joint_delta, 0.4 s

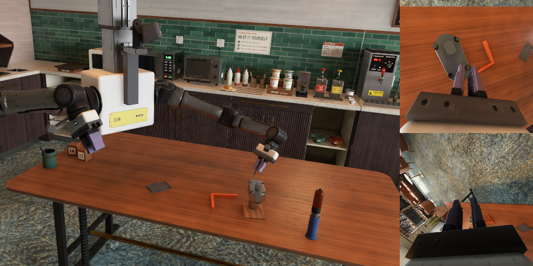R joints 123 74 -107 110 -89 68 112, 526 -399 470, 55 15 -82, -79 -21 -57, 20. L joints 62 45 -56 63 98 -92 -64, 608 355 218, -9 -52 -85, -96 -18 21, 11. Torso joints 379. Base. Camera 1424 -848 867, -67 67 -33, 69 72 6

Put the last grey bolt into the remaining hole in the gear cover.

R500501500500500500500500 L535453485344451460160497 B500500500
